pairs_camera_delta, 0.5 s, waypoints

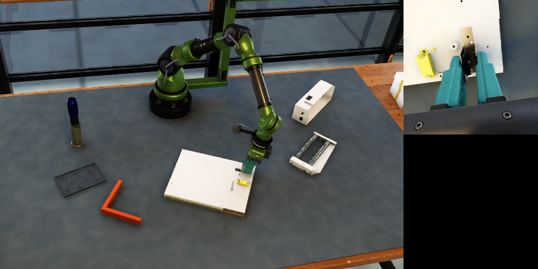R 160 112 1663, -24 69 68, 23 -64 74, 18. Camera 1243, 7 -73 -68

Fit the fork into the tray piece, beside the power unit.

position x=+0 y=+0 z=+0 rotation rx=-0.2 ry=+0.1 rz=-0.1 grip=+15
